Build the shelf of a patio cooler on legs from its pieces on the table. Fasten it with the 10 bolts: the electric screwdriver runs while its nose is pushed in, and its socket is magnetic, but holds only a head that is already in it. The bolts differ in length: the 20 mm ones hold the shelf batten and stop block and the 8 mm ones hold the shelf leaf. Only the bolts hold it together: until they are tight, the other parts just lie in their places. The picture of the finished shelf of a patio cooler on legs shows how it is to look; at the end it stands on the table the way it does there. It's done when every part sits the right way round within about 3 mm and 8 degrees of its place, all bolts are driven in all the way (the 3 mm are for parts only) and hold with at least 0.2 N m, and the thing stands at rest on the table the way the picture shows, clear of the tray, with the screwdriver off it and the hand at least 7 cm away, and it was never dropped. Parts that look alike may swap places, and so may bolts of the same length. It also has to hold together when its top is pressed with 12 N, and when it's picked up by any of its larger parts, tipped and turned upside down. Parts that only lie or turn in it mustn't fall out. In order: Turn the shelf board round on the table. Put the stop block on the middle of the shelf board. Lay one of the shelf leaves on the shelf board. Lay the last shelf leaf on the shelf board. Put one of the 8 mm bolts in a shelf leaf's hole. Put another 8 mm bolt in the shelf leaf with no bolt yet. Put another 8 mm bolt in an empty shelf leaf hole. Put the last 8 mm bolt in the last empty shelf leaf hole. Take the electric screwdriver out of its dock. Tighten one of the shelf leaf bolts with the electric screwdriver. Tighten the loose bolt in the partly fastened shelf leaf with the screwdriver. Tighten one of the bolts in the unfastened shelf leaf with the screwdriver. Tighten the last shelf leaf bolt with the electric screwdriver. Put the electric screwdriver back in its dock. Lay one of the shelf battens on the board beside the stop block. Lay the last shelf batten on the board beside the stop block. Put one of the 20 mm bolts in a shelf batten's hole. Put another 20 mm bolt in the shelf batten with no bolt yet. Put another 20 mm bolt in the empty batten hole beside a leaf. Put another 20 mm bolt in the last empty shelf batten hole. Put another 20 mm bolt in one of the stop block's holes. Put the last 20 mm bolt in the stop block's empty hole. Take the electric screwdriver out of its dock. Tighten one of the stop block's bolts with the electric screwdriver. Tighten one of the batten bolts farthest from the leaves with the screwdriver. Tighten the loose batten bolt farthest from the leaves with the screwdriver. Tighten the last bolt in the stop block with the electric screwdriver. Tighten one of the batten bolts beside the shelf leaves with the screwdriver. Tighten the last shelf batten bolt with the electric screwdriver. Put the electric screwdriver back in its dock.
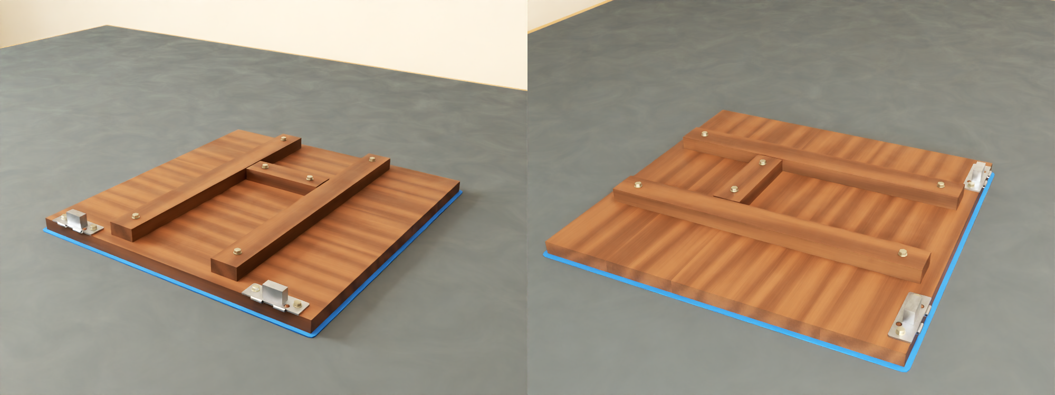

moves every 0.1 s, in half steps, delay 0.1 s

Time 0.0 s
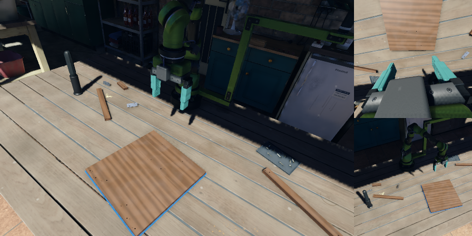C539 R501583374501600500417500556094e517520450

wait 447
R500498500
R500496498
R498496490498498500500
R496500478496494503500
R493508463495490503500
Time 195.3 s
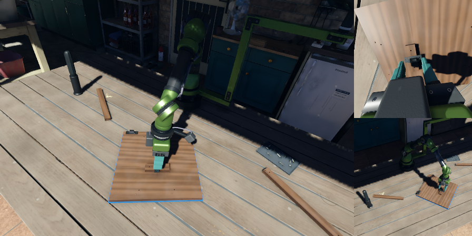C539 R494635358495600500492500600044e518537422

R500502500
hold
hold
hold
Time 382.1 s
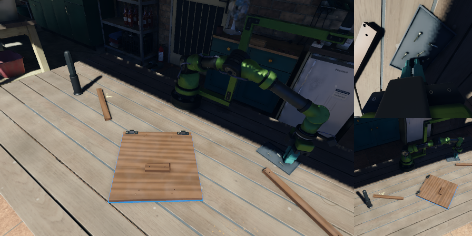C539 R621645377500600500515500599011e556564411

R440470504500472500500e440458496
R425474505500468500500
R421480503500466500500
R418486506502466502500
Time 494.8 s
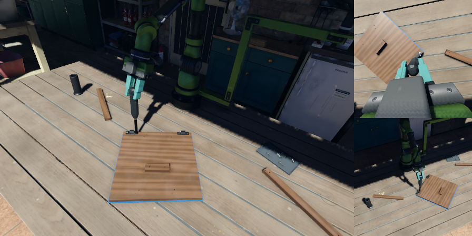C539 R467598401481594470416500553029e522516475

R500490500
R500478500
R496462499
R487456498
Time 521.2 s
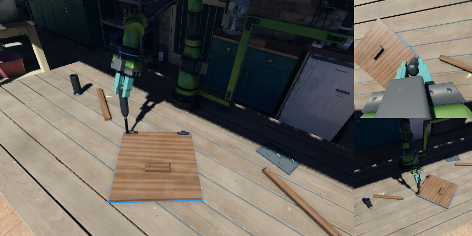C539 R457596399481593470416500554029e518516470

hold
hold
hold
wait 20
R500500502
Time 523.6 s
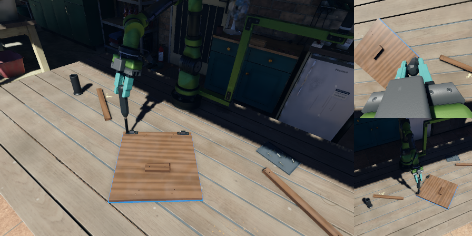C539 R457596399481593470416500554029e518516470

R500494502
R498484500
R498472498
R498468498
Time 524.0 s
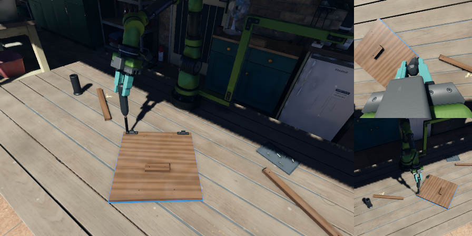C539 R457594400481594470416500553029e519516471

R497468496
R499476494
R499488496
hold
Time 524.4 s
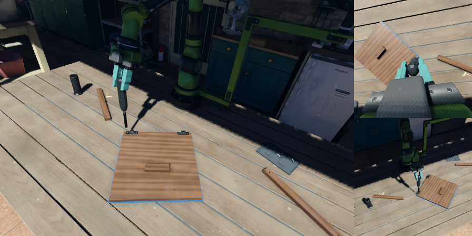C539 R457589399481594470416500553029e519516472

R500500500
R500502500
hold
hold
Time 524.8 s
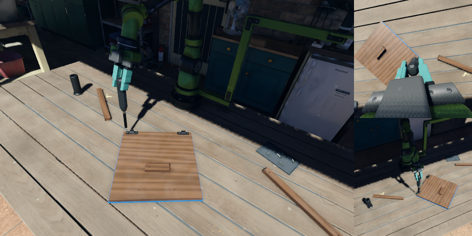C539 R457589399481593470415500553029e519516471

hold
hold
hold
hold
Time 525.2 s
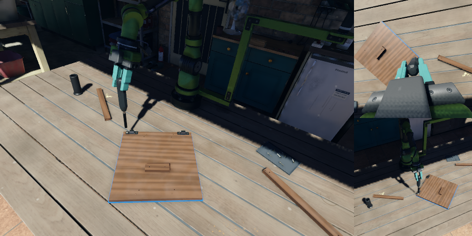C539 R457589399481593470415500553029e519516471

hold
hold
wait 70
R500504500
R502512502
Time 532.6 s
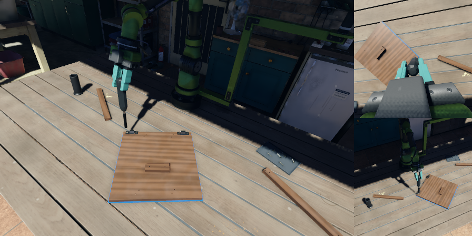C539 R457589399481593470415500553029e519516471

R502520502
R502526502
R500522502
R500514502
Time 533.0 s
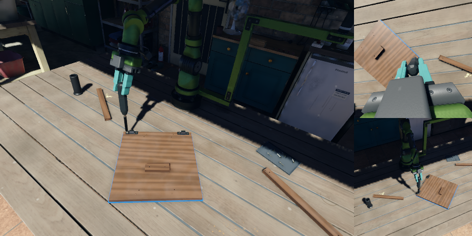C539 R457594399481593470415500553029e519516471

R500508502
R500504500
R500502500
hold
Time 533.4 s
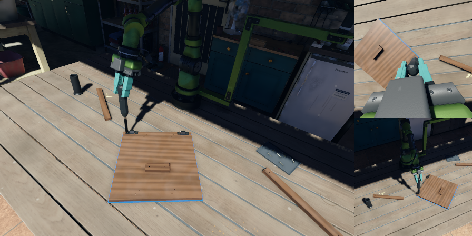C539 R457596399481593470416500553029e518516470

hold
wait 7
R501498504
R501498506
R501498506
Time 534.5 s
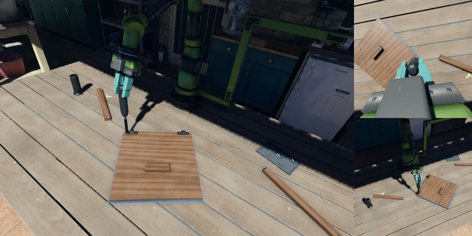C539 R457596399481593470415499553029e518516470

R501498506
R501500506
R501500504
R500498500
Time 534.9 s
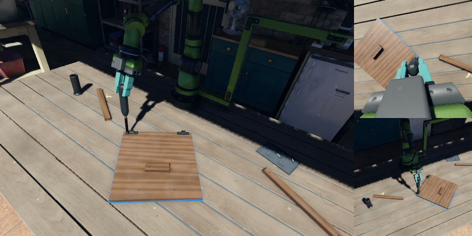C539 R457596401480593469416500554029e519516471

R499498496
R499500494
hold
hold
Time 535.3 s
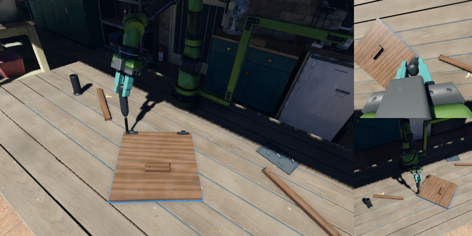C539 R457596400481593470416500554029e519516471

hold
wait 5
R500504500
R500506500
R500508500
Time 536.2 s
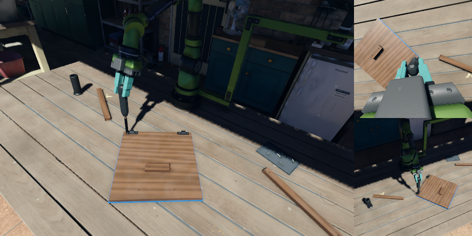C539 R457596400481593470415500553029e518516471

R500508500
hold
R500506500
R500508500
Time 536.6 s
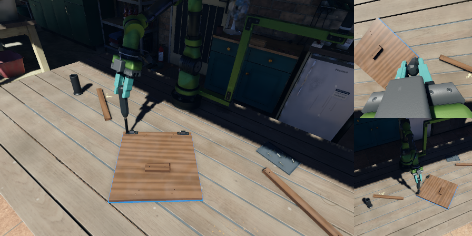C539 R457597400481593470416500554029e518516470

R500510500
hold
hold
R500508500
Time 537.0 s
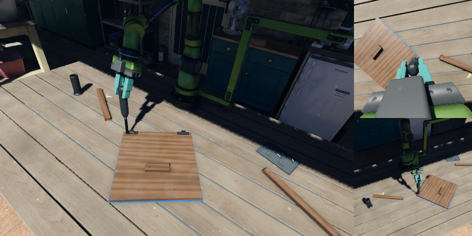C539 R457597400481594470416500554029e518516470

hold
R500510500
hold
hold
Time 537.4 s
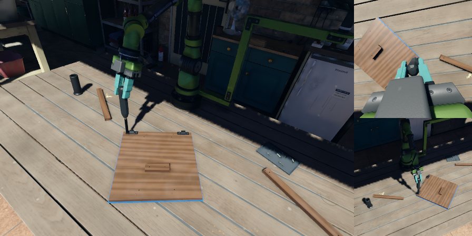C539 R457598400481594470416500554029e518516470

hold
hold
hold
hold
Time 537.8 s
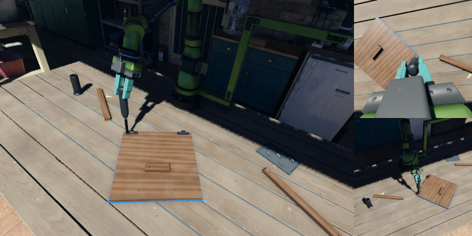C539 R457598400481593470416500554029e518516470

hold
hold
hold
hold
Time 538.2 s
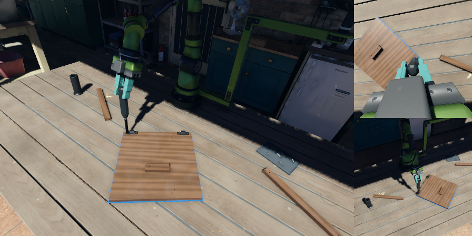C539 R457598400481593470416500554029e518516470

R500508500
hold
R500508500
R500508500
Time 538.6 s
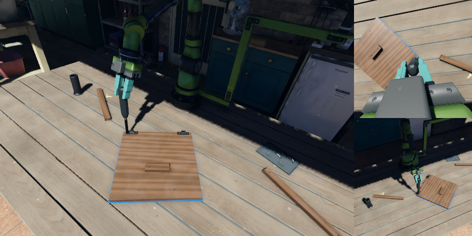C539 R457598400481593470416500554029e518516470

R500510500
hold
hold
hold
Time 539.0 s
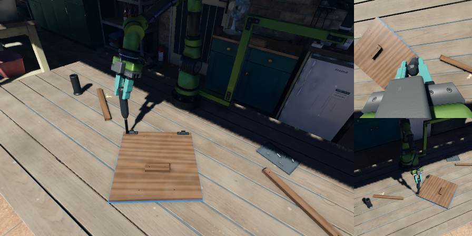C539 R457598400481593470415500553029e518516470

hold
hold
hold
hold
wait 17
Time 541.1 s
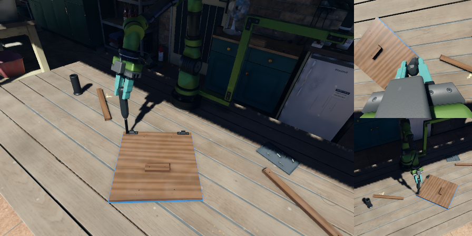C539 R457598400481593470416500553029e518516470

R500504500
R500498500
R500486500
R500472500
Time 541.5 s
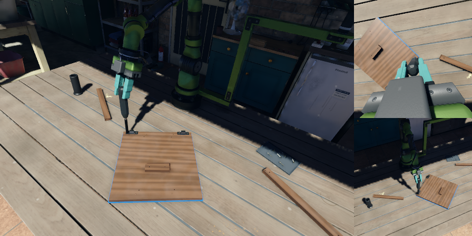C539 R457598400481593470416500554029e518516470

R495452503500502500500
R488438511500504500500
R476434521500508500500
R463436530500512500500
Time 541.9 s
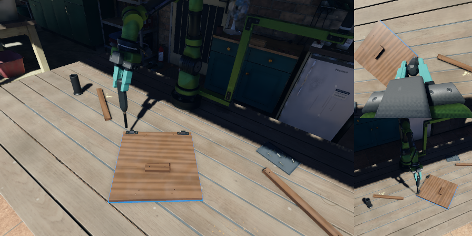C539 R456589401480594471416500555029e520516472

R451444540500512500500
R443454550500514500500
R436462557500514500500
R431468563500514500500
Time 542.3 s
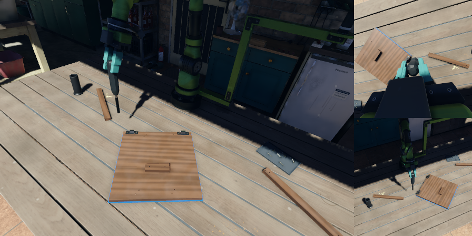C539 R448578408479594472421500561029e520516473

R429472563498514502500
R429478565498514502500
R429482565500514500500
R427484565502514500500
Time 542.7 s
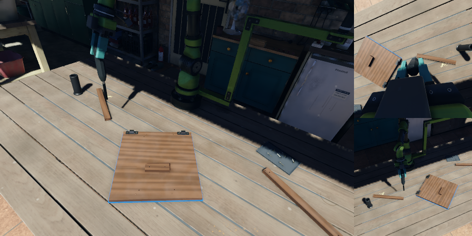C539 R431571424475593474429500570029e516516471

R429484565500514502500
R431486565500514502500
R429490565500514500500
R429492565500514500500
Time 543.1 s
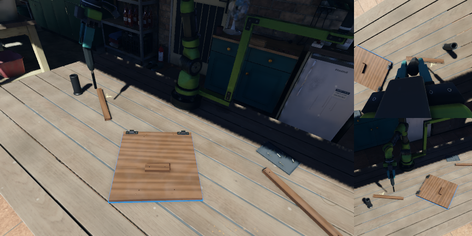C539 R417568436473593477435500576029e507518468

R429492563500514502500
R429492565500512502500
R431494565500512500500
R433498564500514500500
